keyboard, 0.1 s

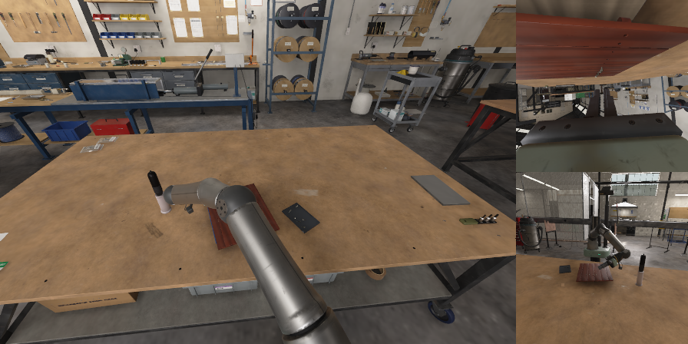R -147 600 651, 75 42 51, -56 1 83, 6. Base. Camera 1456, 0 60 80, 100 0 0

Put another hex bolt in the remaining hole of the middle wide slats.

> a2 f10 i1 q1 l1 x6
